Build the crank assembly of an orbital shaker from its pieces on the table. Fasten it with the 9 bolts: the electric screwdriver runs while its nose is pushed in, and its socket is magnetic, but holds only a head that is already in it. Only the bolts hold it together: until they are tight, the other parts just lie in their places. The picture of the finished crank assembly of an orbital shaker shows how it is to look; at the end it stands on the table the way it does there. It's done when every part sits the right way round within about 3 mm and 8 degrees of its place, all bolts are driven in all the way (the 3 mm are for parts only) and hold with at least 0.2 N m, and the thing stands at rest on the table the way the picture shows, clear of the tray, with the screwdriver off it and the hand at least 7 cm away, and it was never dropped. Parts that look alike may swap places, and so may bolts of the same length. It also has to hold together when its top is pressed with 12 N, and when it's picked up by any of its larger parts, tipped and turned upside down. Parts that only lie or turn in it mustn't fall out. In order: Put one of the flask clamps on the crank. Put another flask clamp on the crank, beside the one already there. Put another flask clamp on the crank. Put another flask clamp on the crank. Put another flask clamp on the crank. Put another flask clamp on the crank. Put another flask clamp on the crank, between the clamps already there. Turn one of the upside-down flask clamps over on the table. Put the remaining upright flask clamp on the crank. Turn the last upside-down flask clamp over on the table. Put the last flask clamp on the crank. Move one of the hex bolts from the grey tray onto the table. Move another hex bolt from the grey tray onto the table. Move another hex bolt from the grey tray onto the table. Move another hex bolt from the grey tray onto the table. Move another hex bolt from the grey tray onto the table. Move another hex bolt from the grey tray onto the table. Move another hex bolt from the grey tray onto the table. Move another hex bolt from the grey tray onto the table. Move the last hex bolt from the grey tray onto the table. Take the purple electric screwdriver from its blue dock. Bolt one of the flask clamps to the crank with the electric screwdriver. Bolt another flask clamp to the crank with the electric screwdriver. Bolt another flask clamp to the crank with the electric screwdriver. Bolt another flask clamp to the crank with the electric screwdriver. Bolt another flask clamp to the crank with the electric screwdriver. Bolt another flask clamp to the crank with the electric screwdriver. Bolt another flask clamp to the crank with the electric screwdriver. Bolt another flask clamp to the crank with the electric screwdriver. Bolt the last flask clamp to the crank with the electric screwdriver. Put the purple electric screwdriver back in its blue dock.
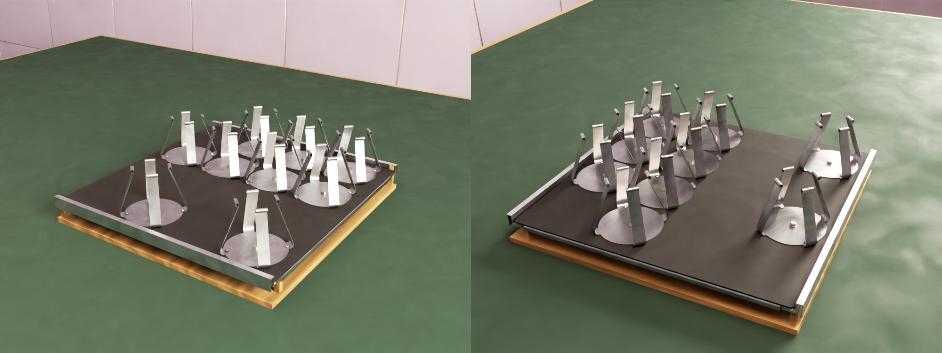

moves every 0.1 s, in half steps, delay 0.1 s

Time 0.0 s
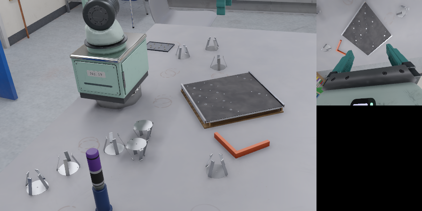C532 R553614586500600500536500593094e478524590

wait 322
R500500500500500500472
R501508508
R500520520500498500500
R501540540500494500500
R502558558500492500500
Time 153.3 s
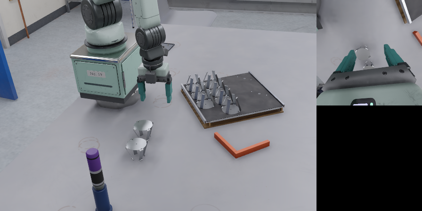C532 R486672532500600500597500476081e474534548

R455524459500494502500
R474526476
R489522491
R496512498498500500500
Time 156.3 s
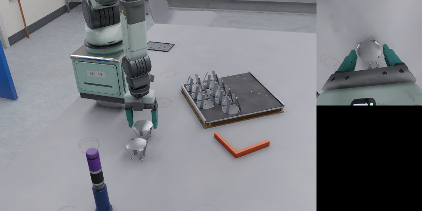C532 R476691524500600500598500481072e474551528

R500500500500500500497
hold
R500500500500500500497
hold
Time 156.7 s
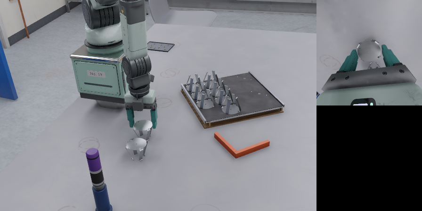C532 R476691524500600500598500481066e474551528

R500500500500500500497
hold
R500500500500500500497
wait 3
R500490500
R500474498
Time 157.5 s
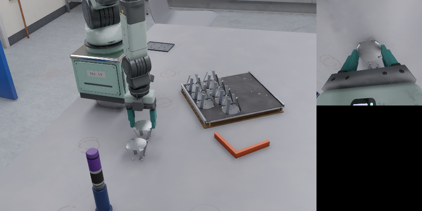C532 R476691524500600500598500481064e474551528

R500462498
R500462500
R500474500
hold
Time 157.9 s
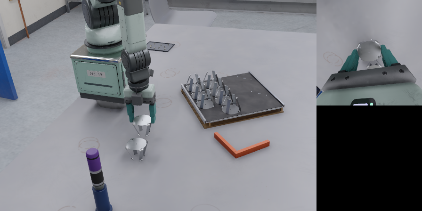C532 R475685524500600500598500481064e471545533

hold
hold
hold
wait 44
R494500496
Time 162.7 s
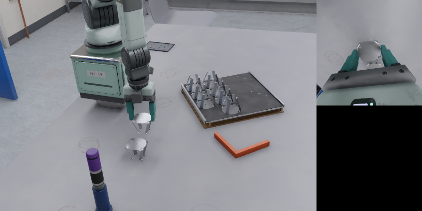C532 R475684524500600500598500481064e471544534

R481500489
R464500479500498500500
R443502466500496500500
R428502457500494500500
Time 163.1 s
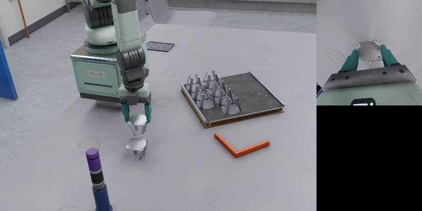C532 R469684520500600500598500482064e465544531

R416504452500494500500
R412502451500494500500
R410502451500494500500
R408500449500492500500e405508489
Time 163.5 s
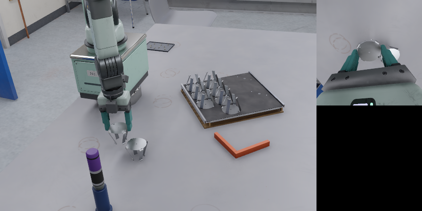C532 R453684511500600500599500486064e452545527

R410500451500492500500
R410500451498494500500
R414502452498494500500
R427506460
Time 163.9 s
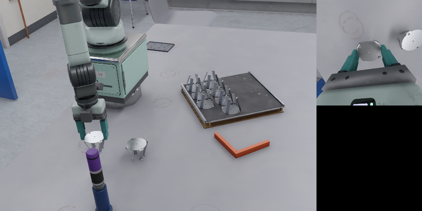C532 R435684501501600500600499491064e433547525

R443512468500496502500
R462514479
R473518486
R481518489500498500500
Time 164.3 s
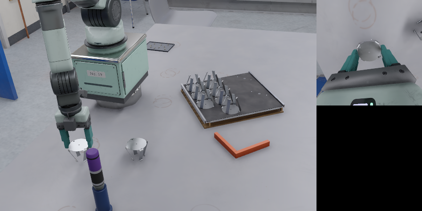C532 R424687494500600500600500493064e422552523

R490520495
R494516496
R498512498
R498508500
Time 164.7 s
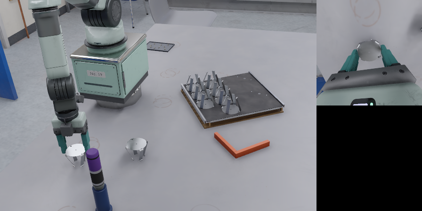C532 R422691493500600500600500494064e421555521

hold
R500500500
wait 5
R500500500500500500522
hold
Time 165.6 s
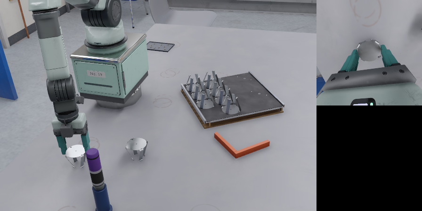C532 R422691494500600500600500494064e421556521

hold
hold
R500496500
R500482500
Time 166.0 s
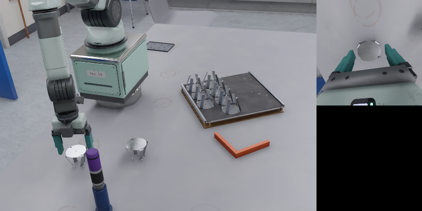C532 R422691494500600500600500494086e421556521

R500470502502502500500
R496470502506508500500
R494478502512516497495
R490488505522526496500e468510502
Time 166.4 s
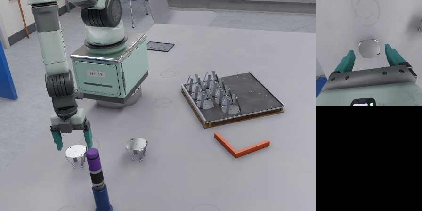C532 R422686494500600502600500492086e420552524

R489496509528532494500
R487502509531536492500
R488506507531538490500
R488508507531538488500
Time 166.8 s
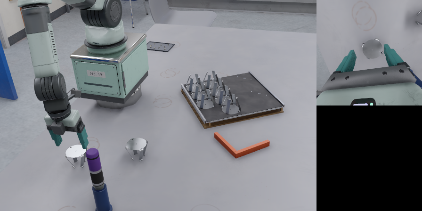C532 R419685495508597521595500468081e412558523

R488506507531538486500
R490506507529538484500
R492504505527538482500
R490504503527538480500
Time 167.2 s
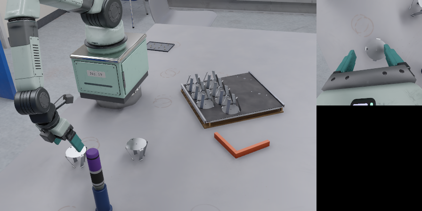C532 R418686497525589537583500444081e403567521

R490504501524536478500
R492504503524538476500
R494502502522538474500
R492502501520538472500
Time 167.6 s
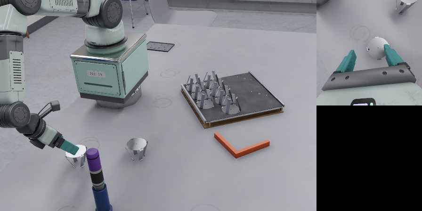C532 R416687497549576542565500424081e394578521

R492504499518538471500
R494504496516538471500e444556526
R492502497514538471500
R490500497512540469500
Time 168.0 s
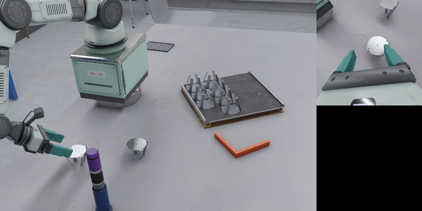C532 R414687497570561535545500411081e385587524

R490500495509538467500
R489502493508538467500
R489502493506538467500
R489500493504536470500
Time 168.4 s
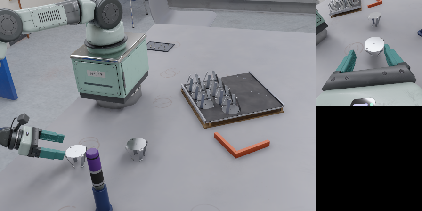C532 R412687495591539515516500401081e373600534

R489500493502532472500
R491500493500522480500
R492500497499514488500
R496500498500508494500
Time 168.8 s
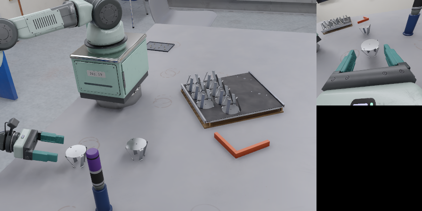C532 R410687494597522496496500400081e368607540

hold
hold
hold
hold
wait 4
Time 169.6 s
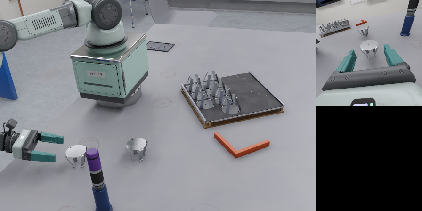C532 R410687494598521494494500400081e367608540

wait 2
R510502501500500500497
R524506500
R536508499
R536508499e502502498
R536508499
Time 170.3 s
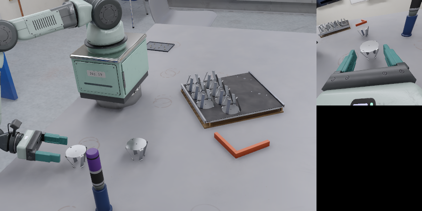C532 R414688494598521494494500400078e368607540

R534508499
R534506499
R530504498500500500503
R520504498
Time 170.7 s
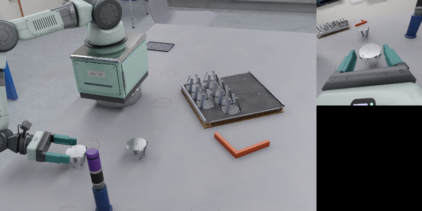C532 R422690494598521494494500400078e369608538

R510502499
R502500500500500500497
hold
hold
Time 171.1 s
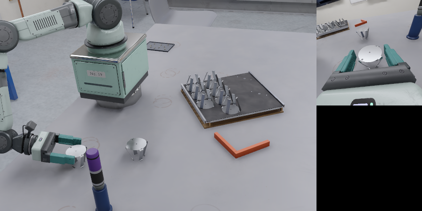C532 R424690494598520494494500400081e369608538

R500500500500500500497
hold
R500500500500500500497
hold
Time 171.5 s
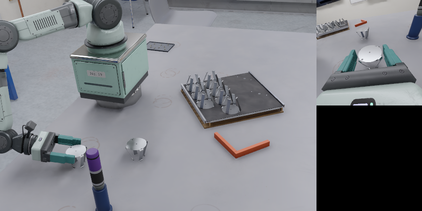C532 R424690493598520494494500400075e369608538

R500500500500500500497
hold
R500500500500500500497
hold
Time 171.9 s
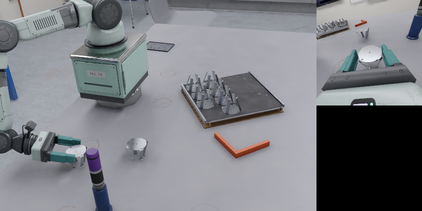C532 R424690493598520494494500400069e369608538

R500500500500500500497
hold
R500500500500500500497
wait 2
R500492500
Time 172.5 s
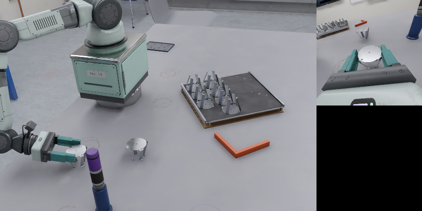C532 R424690493598520494494500400064e369608538

R500476500
R498464500
R498464500
R500476500
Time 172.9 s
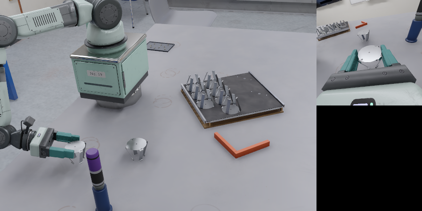C532 R424685494598521494494500400064e369602539

hold
R500498500
hold
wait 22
R500500500500500502500
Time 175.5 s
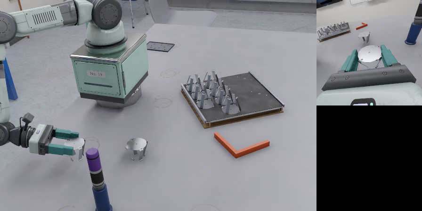C532 R424683493598520494494500400064e369601539

R500502498501500508500
R500504498501502516500
R502508500502504528500
R502512500503504538500
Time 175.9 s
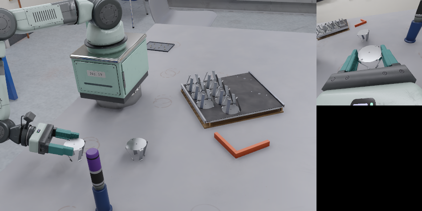C532 R424684493595531493492500400064e370595538

R500514498503504544500e525424492
R498516498506504548500
R498514498506506548500
R498512498506506548500
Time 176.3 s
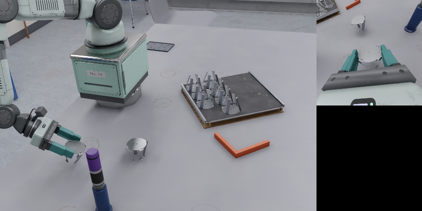C532 R424687493580560491489500401064e377580536

R496514500506506548500
R496514500506504548500
R494512500508504548500
R496510500508506548500
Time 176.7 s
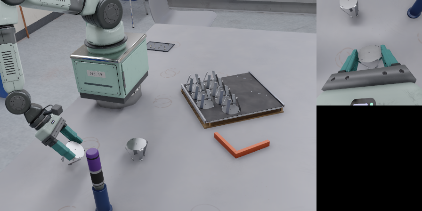C532 R423690493555583492485500401064e390567531

R496512500508506548500
R496512502510506547500
R494510500510506547500
R494508500510504547500
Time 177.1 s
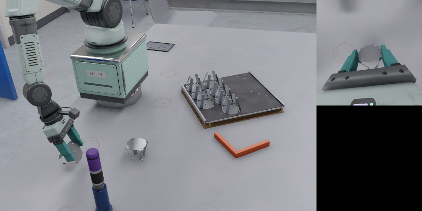C532 R422692493525597495481500402064e411559523

R494508500510504549500
R494506502512506547500
R494506502512506547500
R494506502512506547500
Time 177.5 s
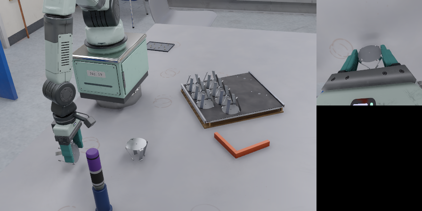C532 R420694494497600501477500403064e435558517

R494506502512504547500
R492506505514506549500
R494504504514506549500
R496504502514504549500
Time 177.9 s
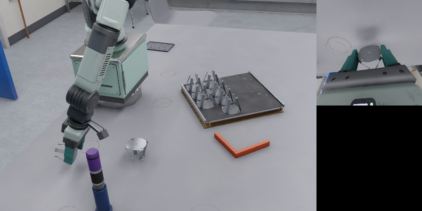C532 R419695494461591511473500404064e481575516

R496504502514504547500
R496506504516506545500
R496508502513506541500
R498510502511504535500
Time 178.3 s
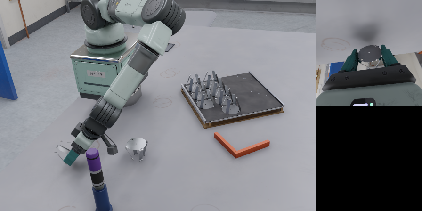C532 R418696495435573521470500405064e503599523

R498512502508502523500
R498514502505500512500
R500512500500500498500
R504508498495500486500
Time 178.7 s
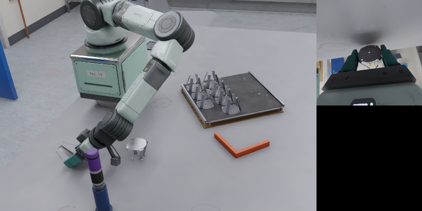C532 R418698495428566523469500405064e506609526

R504506498490500475500
R506510500489500465500
R506512500487500459500
R508512499487500457500
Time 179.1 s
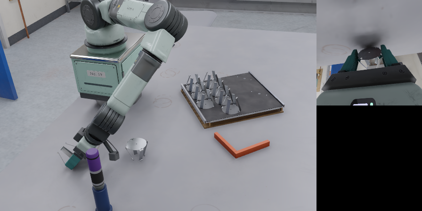C532 R419700494445581518469500405064e497594519

R508510497484500455500
R508510497484502455500
R506508498484502455500
R508510497486500455500
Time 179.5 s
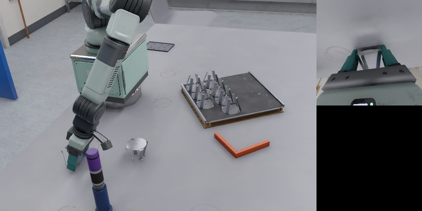C532 R421702494468594510468500405064e478579513

R506508498487500459500
R504506498487500465500
R504504500492500475500
R500504500495500482500
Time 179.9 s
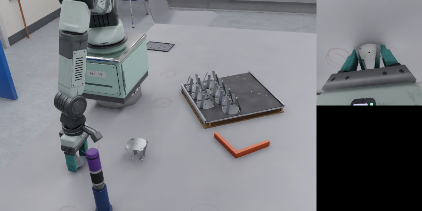C532 R422703494494600502469500405064e444567511

R502502500497500490500
hold
hold
hold
